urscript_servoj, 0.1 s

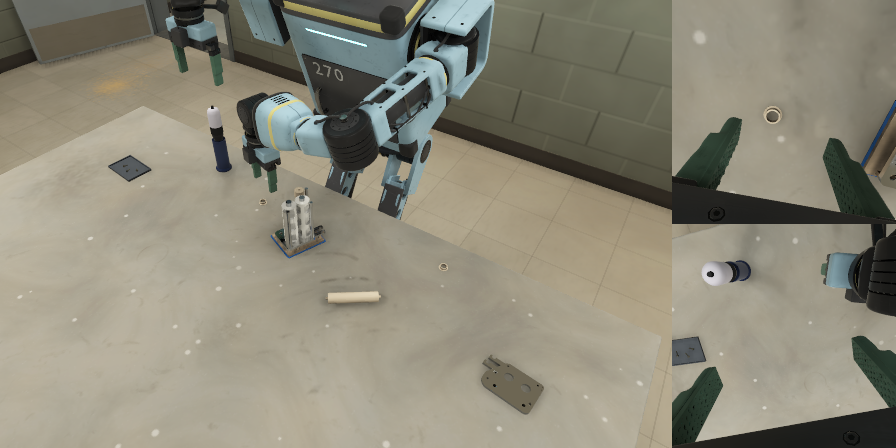R joints 1 139 34 127 -50 68 -128, 357 -244 360, 0 0 -100, 0 100 0, 110. L joints 96 -5 -101 96 -105 82 -94, 322 -109 82, 0 0 -100, 30 95 0, 70. Torso joints 452. Base. Camera 1040 637 853, -60 -43 -67, -58 81 0
servoj([0.0158, 2.4174, 0.5963, 2.2186, -0.8685, 1.1895, -2.2267]) # right
rq_move(0) # right
servoj([1.6840, -0.0877, -1.7670, 1.6738, -1.8394, 1.4352, -1.6402]) # left
rq_move(92) # left
set_torso([0.452])
set_base([0.000, 0.000, 0.0000])

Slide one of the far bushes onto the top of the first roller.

servoj([1.6520, -0.1205, -1.7986, 1.6348, -1.8755, 1.4074, -1.6390]) # left
set_base([0.000, 0.000, -0.0001])
